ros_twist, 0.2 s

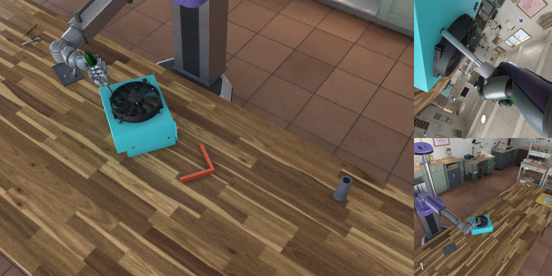R 788 291 261, 56 83 -10, -82 56 10, 0, tips 35 65 101, 19 32 75, 6 29 74, -8 27 69, -18 29 64. Base. Camera 1492 1259 1344, -51 -37 -77, -59 81 0

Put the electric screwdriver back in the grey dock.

twist: {linear: {x: -0.009, y: -0.012, z: 0.000}, angular: {x: 0.00, y: 0.00, z: 0.00}}
gripper: {position: 0.000}
thumb: {thumb_x: 0.000, thumb_y: 0.000, thumb_z: 0.000}
index: {index_x: 0.000, index_y: 0.000, index_z: 0.000}
middle: {middle_x: 0.000, middle_y: 0.000, middle_z: 0.000}
ring: {ring_x: 0.000, ring_y: 0.000, ring_z: 0.000}
little: {little_x: 0.000, little_y: 0.000, little_z: 0.000}
cmd_vel: {linear: {x: 0.000, y: 0.000}, angular: {z: 0.00}}
